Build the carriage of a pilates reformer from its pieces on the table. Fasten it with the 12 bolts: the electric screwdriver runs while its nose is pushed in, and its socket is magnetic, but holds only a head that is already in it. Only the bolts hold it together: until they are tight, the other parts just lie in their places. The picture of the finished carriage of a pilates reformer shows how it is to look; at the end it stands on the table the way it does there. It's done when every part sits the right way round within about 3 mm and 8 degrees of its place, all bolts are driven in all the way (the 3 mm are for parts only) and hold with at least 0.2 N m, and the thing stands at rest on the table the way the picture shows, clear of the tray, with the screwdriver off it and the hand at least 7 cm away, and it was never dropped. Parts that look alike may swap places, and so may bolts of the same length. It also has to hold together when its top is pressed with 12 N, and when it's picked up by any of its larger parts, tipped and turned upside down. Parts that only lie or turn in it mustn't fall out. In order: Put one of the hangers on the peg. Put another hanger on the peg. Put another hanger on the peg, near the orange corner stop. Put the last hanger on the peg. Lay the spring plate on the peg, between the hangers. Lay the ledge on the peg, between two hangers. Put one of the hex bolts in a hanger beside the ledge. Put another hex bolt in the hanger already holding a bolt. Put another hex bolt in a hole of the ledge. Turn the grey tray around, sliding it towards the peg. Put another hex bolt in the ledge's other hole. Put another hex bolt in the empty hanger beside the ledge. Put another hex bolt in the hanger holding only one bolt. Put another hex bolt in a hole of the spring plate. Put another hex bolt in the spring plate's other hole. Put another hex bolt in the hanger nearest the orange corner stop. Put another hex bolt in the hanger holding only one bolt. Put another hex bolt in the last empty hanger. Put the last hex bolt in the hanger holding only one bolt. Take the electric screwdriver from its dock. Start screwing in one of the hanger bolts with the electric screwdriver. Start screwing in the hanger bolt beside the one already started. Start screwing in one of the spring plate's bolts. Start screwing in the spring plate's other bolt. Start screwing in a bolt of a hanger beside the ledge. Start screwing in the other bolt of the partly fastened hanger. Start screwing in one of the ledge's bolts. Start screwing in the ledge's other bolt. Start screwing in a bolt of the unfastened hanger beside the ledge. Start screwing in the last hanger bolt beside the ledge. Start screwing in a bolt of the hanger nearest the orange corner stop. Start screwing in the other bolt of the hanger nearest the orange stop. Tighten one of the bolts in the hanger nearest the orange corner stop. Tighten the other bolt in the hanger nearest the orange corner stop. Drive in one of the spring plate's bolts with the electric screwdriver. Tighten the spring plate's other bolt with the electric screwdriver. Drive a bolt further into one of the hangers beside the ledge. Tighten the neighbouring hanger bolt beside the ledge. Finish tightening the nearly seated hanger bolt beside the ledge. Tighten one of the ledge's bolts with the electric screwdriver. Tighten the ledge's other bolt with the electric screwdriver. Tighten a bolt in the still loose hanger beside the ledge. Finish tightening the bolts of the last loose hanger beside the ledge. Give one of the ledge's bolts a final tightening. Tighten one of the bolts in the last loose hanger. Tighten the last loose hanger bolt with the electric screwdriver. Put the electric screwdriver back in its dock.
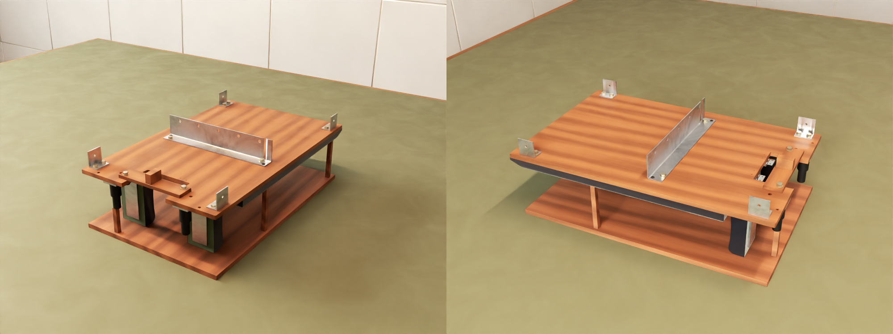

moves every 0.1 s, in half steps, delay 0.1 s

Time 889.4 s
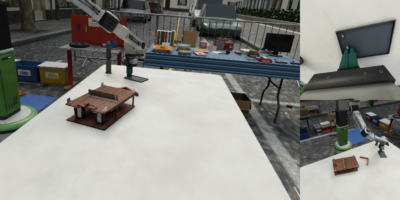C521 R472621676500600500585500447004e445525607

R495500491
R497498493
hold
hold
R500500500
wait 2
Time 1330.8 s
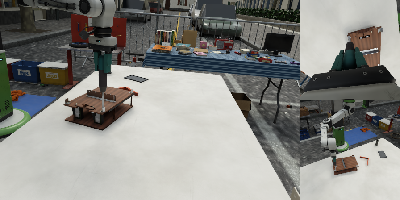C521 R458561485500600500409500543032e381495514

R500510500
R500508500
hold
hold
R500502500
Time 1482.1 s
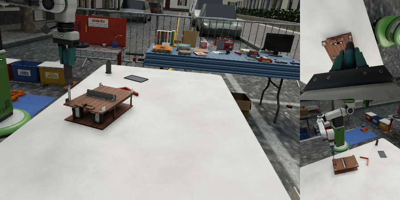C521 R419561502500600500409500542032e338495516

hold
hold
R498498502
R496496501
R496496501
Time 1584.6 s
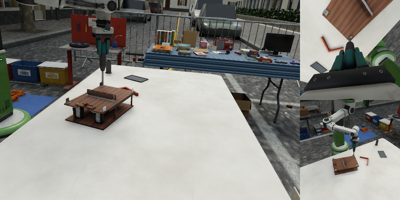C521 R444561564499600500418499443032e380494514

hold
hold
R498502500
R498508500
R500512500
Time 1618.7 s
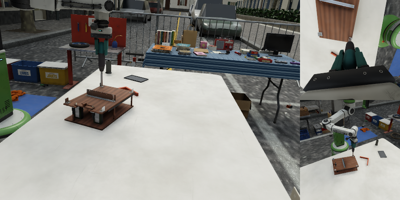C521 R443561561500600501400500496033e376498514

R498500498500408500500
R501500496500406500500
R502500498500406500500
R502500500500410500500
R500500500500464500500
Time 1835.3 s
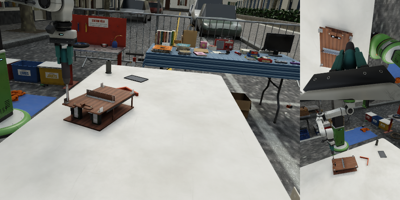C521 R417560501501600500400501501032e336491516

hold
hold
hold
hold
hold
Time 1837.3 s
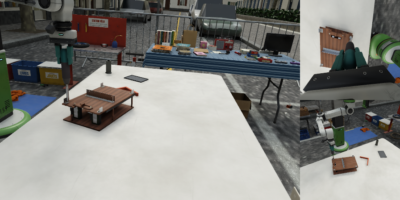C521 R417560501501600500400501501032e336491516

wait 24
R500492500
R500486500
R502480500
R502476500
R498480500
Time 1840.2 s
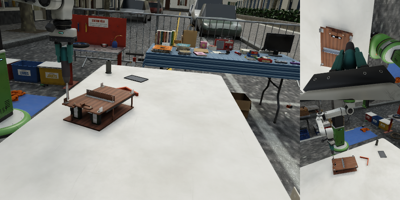C521 R417558501501600500400501501032e336490516

R492488499
R490494498500498502500
R490498498
R492498501500500502500
hold
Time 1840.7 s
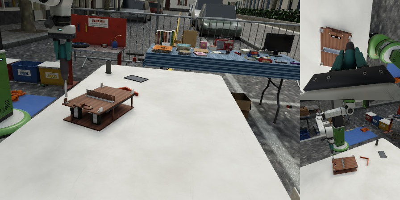C521 R416556500500600500400500500032e335488516

hold
R500498500
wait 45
R503498494
R509500485
R509504485
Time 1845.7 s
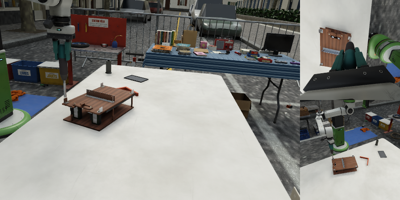C521 R416556500500600499400500500032e335488516

R503510492
R498512500
R498512502
R498510502
R498506500
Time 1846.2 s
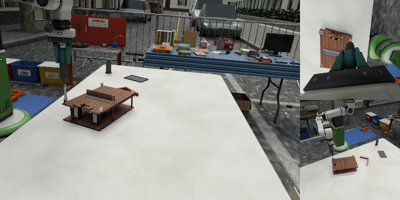C521 R416559498500600499400500500032e336489516

R498504500
hold
R500500500
R500500500
hold
hold
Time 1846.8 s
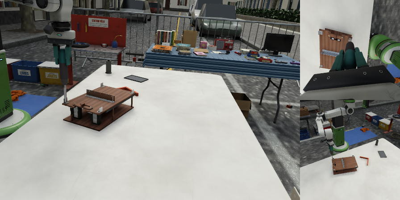C521 R416560498500600500400500500032e336490516

hold
hold
hold
hold
hold
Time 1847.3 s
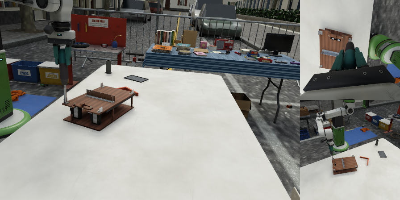C521 R416560498500600500400500500032e336490516

hold
hold
R500500500500502500500
R500500500500530500500
R500500500500568500500
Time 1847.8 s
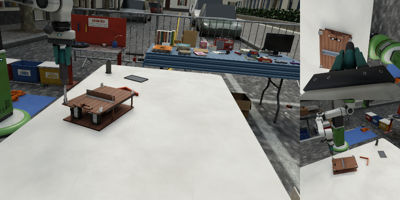C521 R416560498500600500400500501032e336490516

R500500500500588498500
R500500502500588498500
R500498502500530500500
R500496502500456500500e498502502
R500496500500416498500
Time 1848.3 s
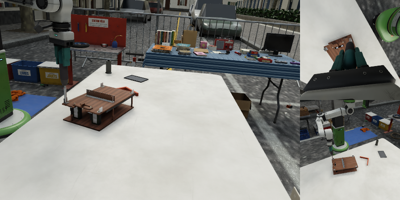C521 R416561498499600500417500555032e336492516

R498496500500408498500
R500498498500408500500
R502498498500408500500
R502498500500408500500
R500498500500412500500
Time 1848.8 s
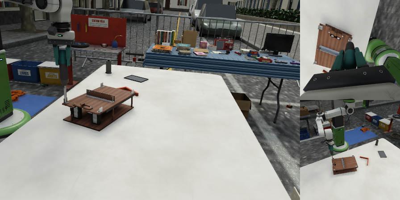C521 R416561498500600500403500476032e336490516

R500498500500470500500
R500498502500544500500
R498498502498582500500
R498498502500588500500e498514502
R500498500500562500500
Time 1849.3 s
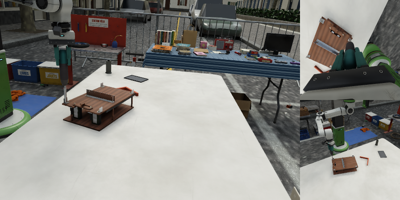C521 R416561498500600500406500465032e336489516

R500498500500526500500
hold
hold
hold
hold
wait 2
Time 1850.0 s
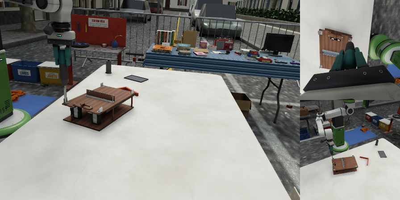C521 R416561498500600500400500500032e336491516

hold
hold
R500500500
hold
hold
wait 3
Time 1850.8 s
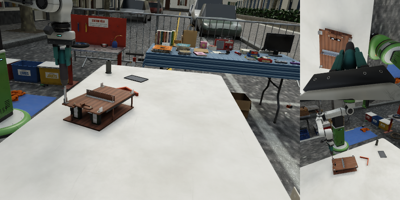C521 R416561498500600500400500500032e336491516

hold
hold
R498500500
R498506500
R500510500
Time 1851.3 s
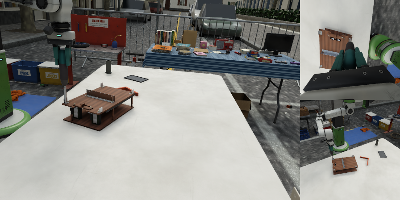C521 R416561498500600500400500500032e336491516

R500510500
hold
hold
hold
R500498500
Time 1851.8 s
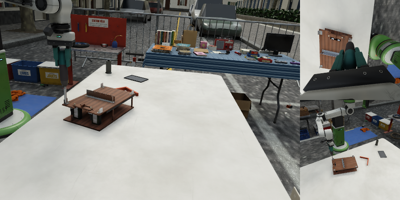C521 R416562498501600500400501500032e336491516

R498494500
hold
hold
R500504500
R500510500
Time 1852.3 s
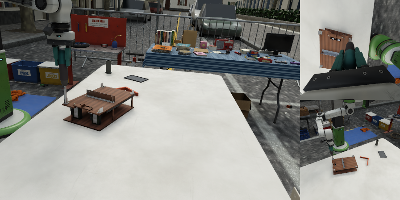C521 R416561498501600500400501500032e335491516

hold
hold
hold
hold
R500498502
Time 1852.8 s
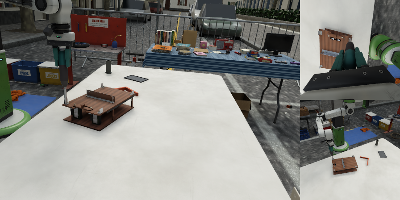C521 R416562498501600500400501500032e336491516

R500492502
hold
hold
R500504500
R500510500
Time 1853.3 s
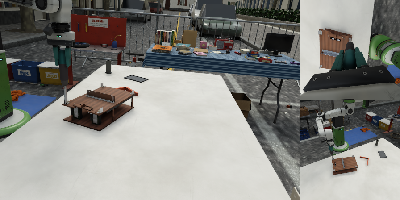C521 R416561498501600499400501500032e335491516

hold
hold
hold
hold
R498498500
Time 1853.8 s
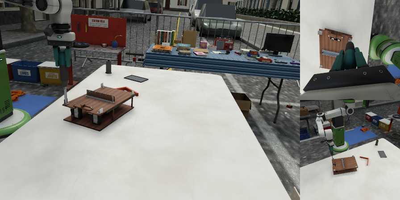C521 R416562498501600499400501500032e336491516

R498492500
R498492502
hold
hold
R500496500
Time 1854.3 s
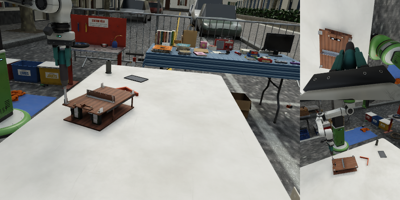C521 R416561498501600499400501500032e335491516

hold
hold
R498498500
hold
hold
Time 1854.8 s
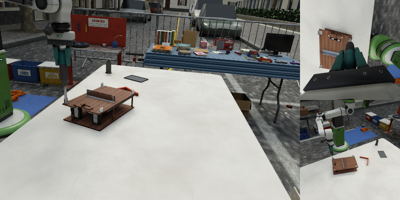C521 R416561498501600499400501500032e335491516

hold
hold
hold
R500500500
R500502500
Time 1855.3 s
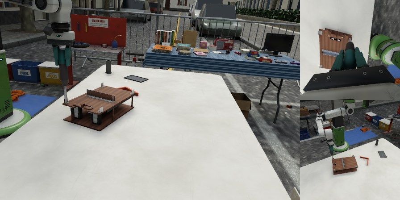C521 R416561498501600500400501500032e335491516

R500506500
R500510498
R500510498
hold
hold
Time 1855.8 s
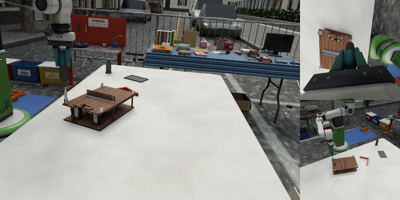C521 R416562498501600500400501500032e336491516

hold
R498498500
R500492500
R500494500
hold
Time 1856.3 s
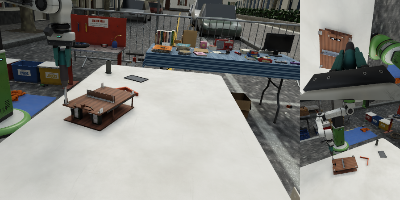C521 R416562498501600500400501500032e336491516

hold
hold
hold
hold
hold
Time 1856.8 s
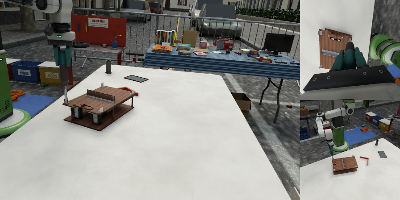C521 R416561498501600500400501500032e336491516

hold
hold
hold
hold
hold
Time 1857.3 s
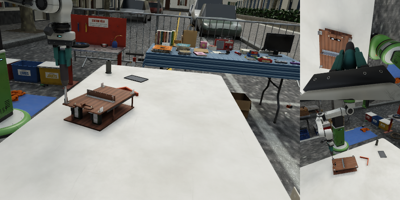C521 R416561498501600500400501500032e336491516

hold
hold
hold
R500502500
R500508500
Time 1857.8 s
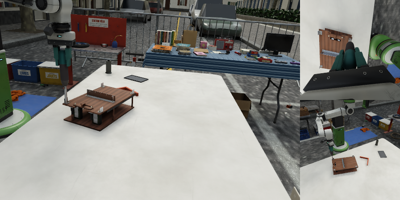C521 R416561498501600500400501500032e336491516

R500510500
hold
R498506500
hold
R498502502
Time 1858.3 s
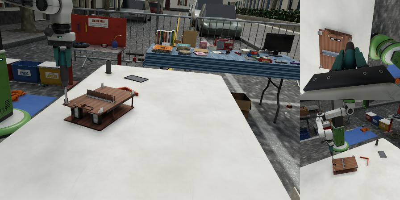C521 R416562498501600500400501500032e336491516

R500494502
R500492500
R498494500
R498494500
hold
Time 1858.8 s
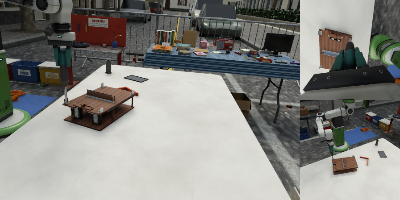C521 R416562498501600500400501500032e336491516

hold
hold
R498498500
hold
hold
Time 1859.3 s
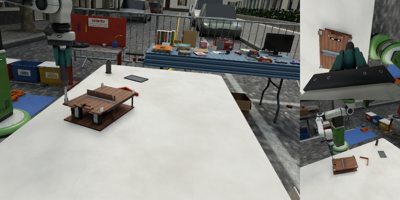C521 R416562498501600500400501500032e336491516

R500498500
hold
hold
hold
hold
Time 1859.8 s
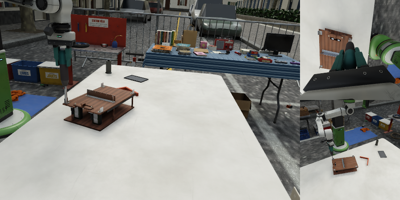C521 R416561498501600500400501500032e336491516

R498500500
R500502500
R500506500
R498510500
R498510500
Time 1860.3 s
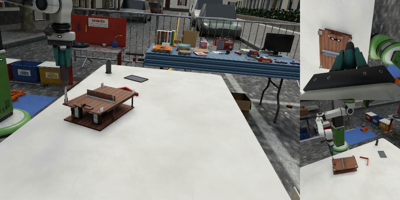C521 R416562498501600500400501500032e336491516

R498506500
R500498500
R500492502
R500492502
hold
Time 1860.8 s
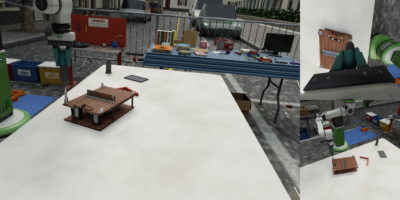C521 R416562498501600500400501500032e336491516

hold
hold
R498496500
R500498500
hold
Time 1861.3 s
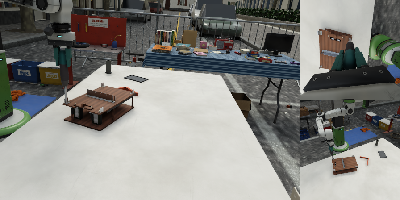C521 R416562498501600500400501500032e336491516

R500498500
hold
hold
hold
hold
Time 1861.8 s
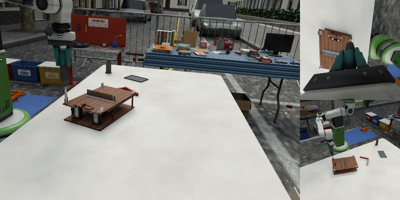C521 R416562498501600500400501500032e336491516

hold
hold
hold
R500502500
R500506500
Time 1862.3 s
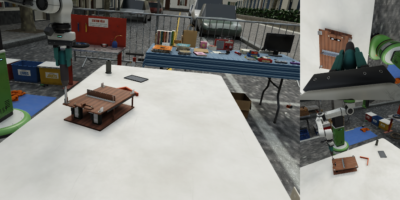C521 R416562498501600500400501500032e336491516

R500512500
hold
hold
R500500500
R500494502
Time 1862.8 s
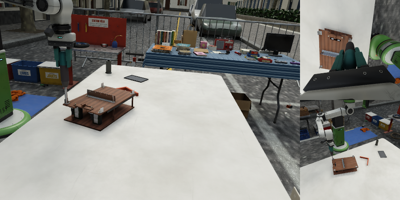C521 R416563498501600500400501500032e336491516

R500492502
hold
hold
hold
R498496500
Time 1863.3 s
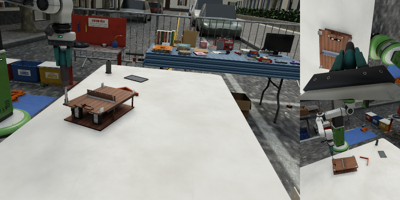C521 R416562499501600499400501500032e336491516

hold
hold
hold
hold
R498498500500500502500
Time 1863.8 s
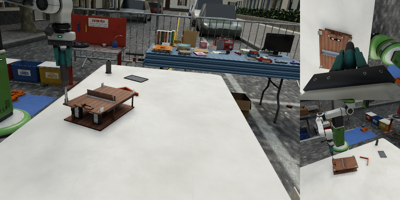C521 R416562498501600500400501500032e336491516

hold
hold
hold
R500500500
R500502500
